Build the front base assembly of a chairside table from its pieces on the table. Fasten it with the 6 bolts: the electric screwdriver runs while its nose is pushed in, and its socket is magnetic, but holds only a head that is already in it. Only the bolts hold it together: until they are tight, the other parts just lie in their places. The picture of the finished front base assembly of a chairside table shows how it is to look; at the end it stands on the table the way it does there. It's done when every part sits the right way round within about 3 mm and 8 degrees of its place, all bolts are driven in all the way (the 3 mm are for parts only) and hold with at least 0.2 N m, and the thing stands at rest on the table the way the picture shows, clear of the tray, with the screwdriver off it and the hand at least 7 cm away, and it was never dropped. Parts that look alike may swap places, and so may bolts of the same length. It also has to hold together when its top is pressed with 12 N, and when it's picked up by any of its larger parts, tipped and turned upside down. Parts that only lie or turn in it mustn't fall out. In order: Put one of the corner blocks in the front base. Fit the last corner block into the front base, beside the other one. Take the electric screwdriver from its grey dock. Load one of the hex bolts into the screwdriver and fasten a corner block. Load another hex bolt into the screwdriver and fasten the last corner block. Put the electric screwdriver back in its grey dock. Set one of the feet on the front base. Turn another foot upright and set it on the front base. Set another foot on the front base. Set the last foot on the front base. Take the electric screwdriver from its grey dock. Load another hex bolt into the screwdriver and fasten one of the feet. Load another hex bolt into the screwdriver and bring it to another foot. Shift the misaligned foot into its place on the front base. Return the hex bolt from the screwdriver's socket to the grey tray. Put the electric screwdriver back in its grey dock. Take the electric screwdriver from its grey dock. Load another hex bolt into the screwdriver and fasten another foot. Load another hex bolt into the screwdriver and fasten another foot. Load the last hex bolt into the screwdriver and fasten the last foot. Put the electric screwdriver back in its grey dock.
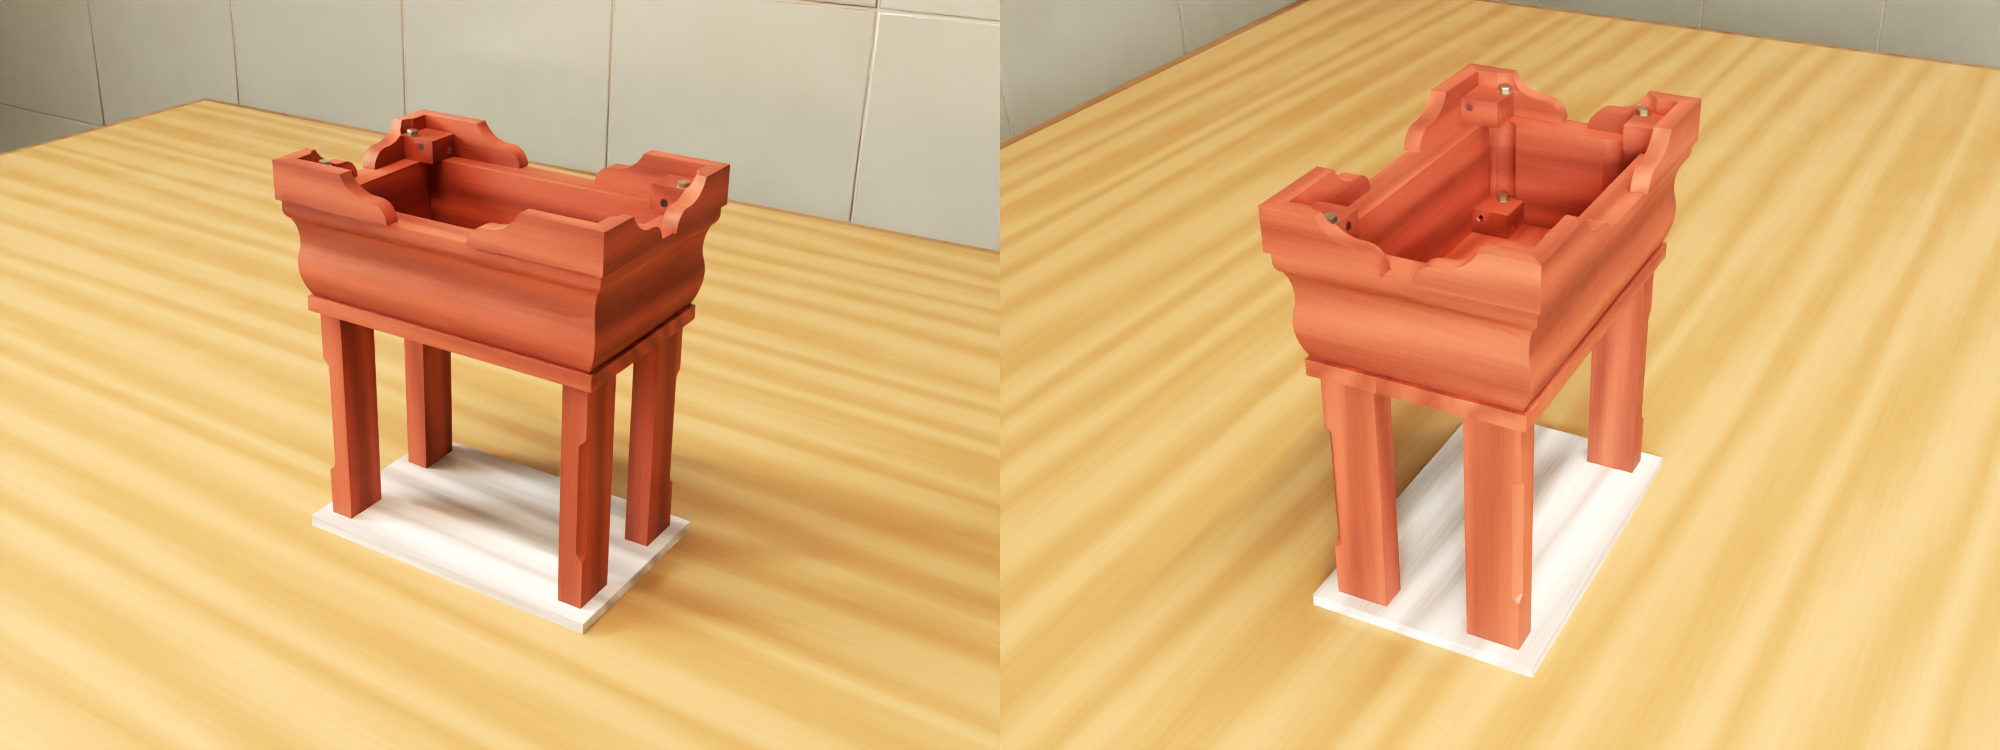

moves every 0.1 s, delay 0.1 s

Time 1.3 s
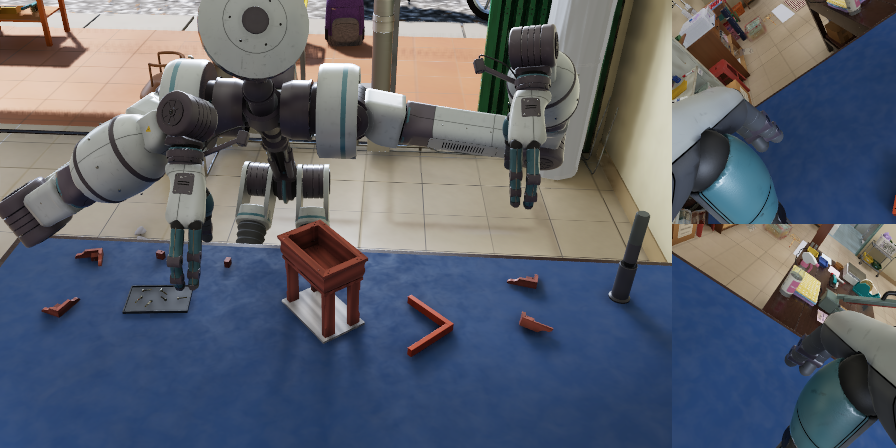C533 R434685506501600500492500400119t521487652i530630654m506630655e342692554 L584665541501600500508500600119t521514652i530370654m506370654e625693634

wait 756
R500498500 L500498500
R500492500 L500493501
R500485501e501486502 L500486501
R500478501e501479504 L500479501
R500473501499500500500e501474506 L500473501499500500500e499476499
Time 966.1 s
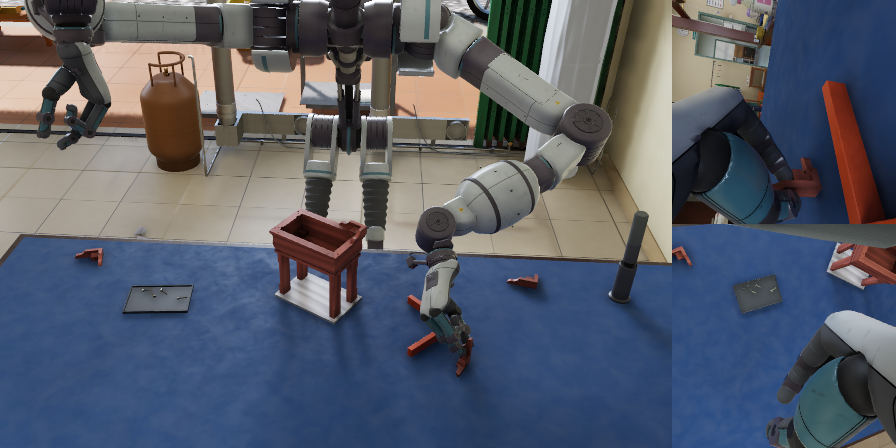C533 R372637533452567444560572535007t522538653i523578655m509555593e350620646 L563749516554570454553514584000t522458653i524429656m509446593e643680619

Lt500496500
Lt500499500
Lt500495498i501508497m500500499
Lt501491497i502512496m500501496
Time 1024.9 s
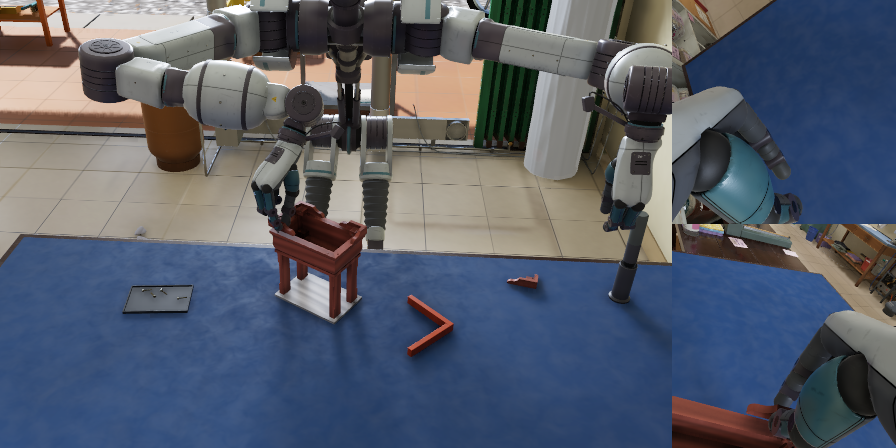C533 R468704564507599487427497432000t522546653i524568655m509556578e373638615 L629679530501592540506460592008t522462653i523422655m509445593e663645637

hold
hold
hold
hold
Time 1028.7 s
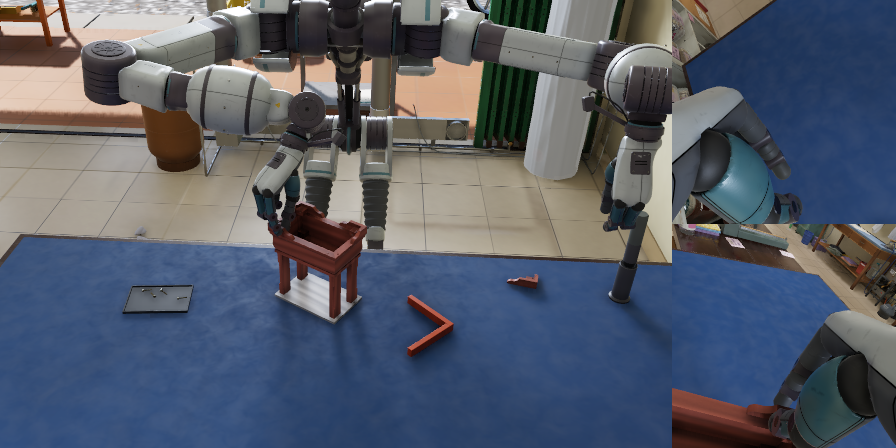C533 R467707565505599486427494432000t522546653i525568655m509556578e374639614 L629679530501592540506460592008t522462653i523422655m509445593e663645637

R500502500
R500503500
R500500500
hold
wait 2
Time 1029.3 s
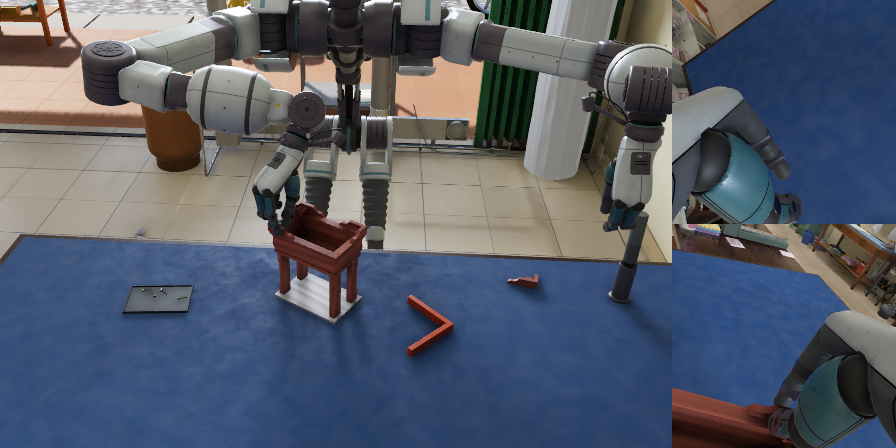C533 R467707565505599486427494432000t522546653i525568655m509556578e374639614 L629679530501592540506460592008t522462653i523422655m509445593e663646637

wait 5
Rt503511496
hold
hold
hold
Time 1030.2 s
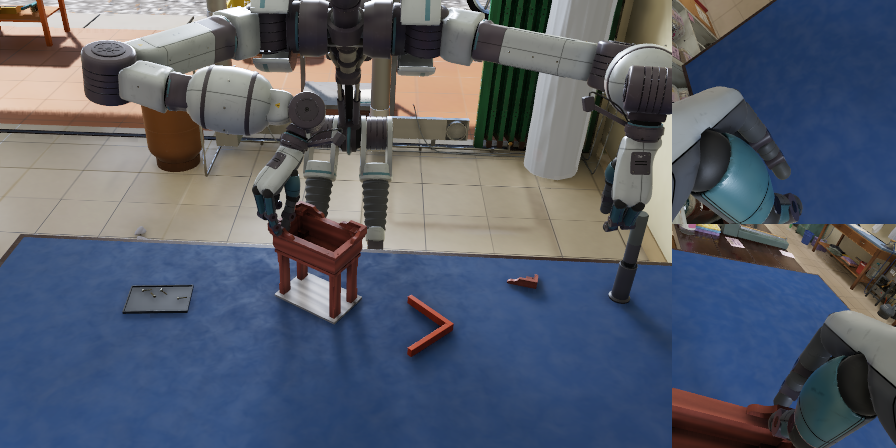C533 R467707565505599486427494432000t522546653i525568655m509556578e374639614 L629679530501592540506460592008t522462653i523422655m509445593e663646637

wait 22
Rt502511497
hold
hold
hold
hold
hold
Rt502509497i501491497
Rt501504499i501496499
Rt500499500i500501500
hold
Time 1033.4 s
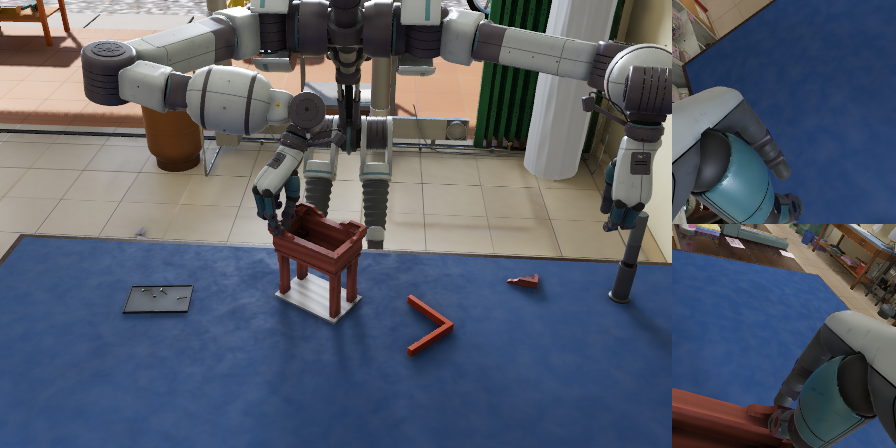C533 R467707565505599486427494432000t521545653i525569655m509556578e374639614 L629679530501592540506460592008t522462653i523422655m509445593e663646637

Rt500499500i500501500
hold
Rt500498500i499502500
Rt501494500i499508499m500500502
Rt500492500m500499506
Rt500495500i499506500m500496507
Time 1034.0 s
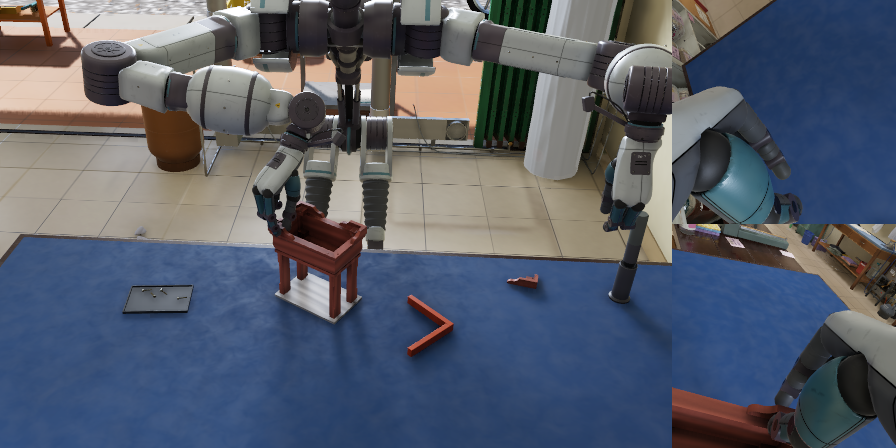C533 R467707565505599486427494432004t522540653i524574655m509556579e374639614 L629679530501592540506460592008t522462653i523422655m509445593e663646637

Rt500499500m500500506
R500494500m500501505
R500487501m500501506e501485500
R497482505t500501500m500500506e499473503
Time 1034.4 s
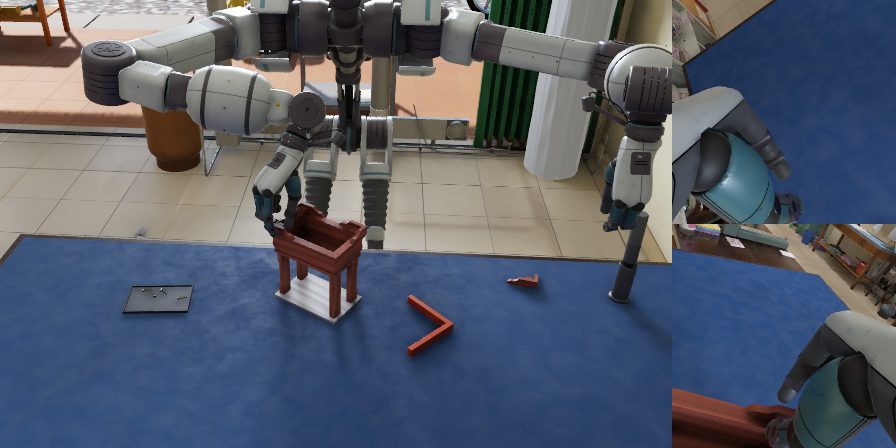C533 R467706565505599486427494432009t522537653i523579655m509555588e374637614 L629679530501592540506460592008t522462653i523422655m509445593e663646637

R492483509
R489485511
R489490511e490492510
R493495507 Le500497501
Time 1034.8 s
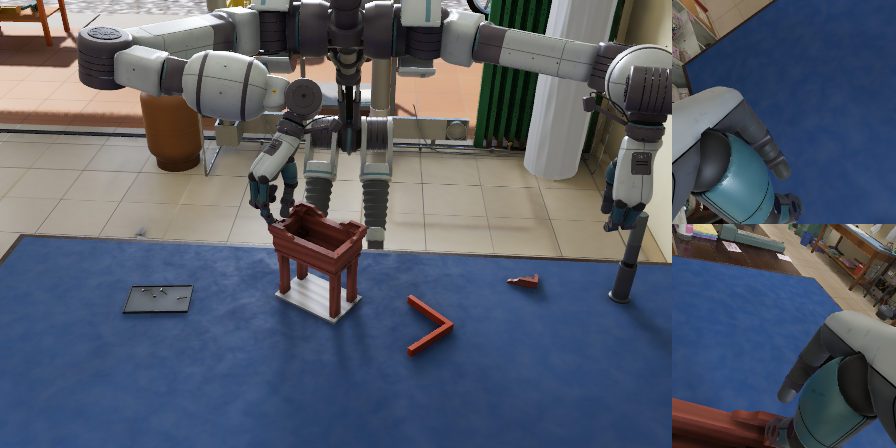C533 R464700569505599486427494432008t522538653i523579655m509555593e371630617 L629678530501592539506461592008t522462653i523422655m509445593e663647637

Re498498503
R500497498 Le500492502
hold
hold
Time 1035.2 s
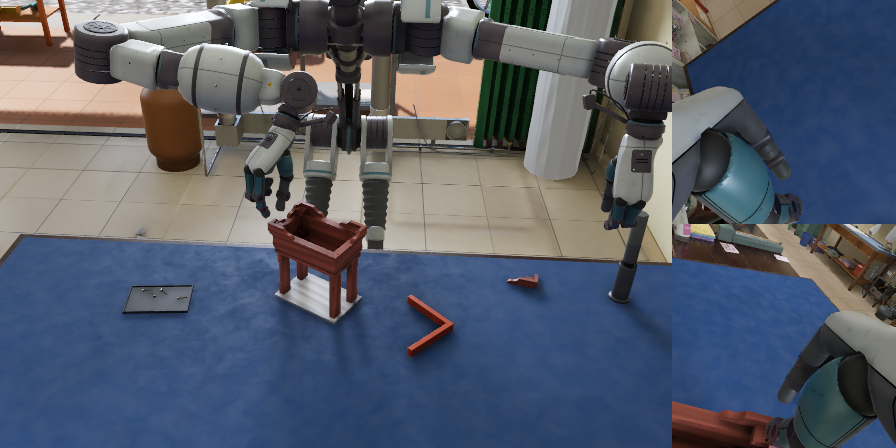C533 R463699570505599486427494432008t522538653i523579655m509555593e370630618 L629679530501592540506460592008t522462653i523422655m509445593e663646637

hold
hold
hold
hold
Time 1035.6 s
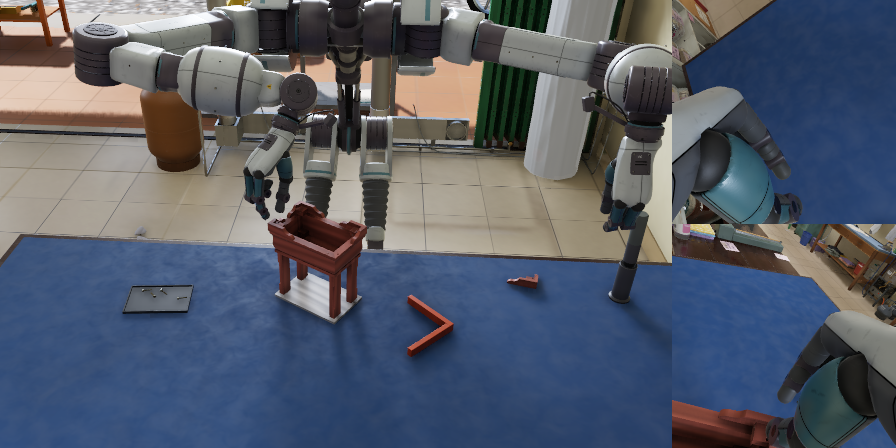C533 R463699570505599486427494432008t522538653i523579655m509555593e370630618 L629679530501592540506460592008t522462653i523422655m509445593e663645637

hold
hold
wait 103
R494495498501500500500 L497506504501505498500t500501500i500499500
R485487495 L492516510504513496500
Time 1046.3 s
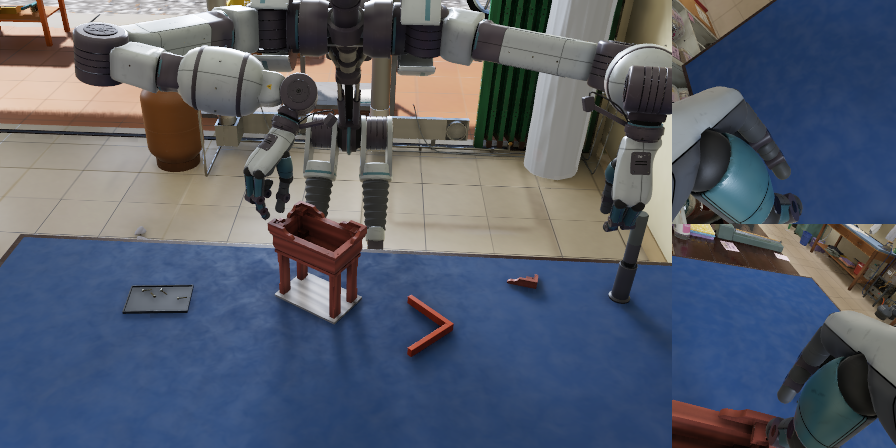C533 R462698570505599487427494432008t522538653i523579655m509555593e370630619 L628679530503592540507460591008t522462653i523422655m509445593e663646637

R472483490502500498500e475491527 L487524516506522494500
R458486486502499497500 L483527518508527493500e497506494
R448489483503499496500e461499547 L482525517509530492500
R444494483504499495500 L482527517510531493500e493511488
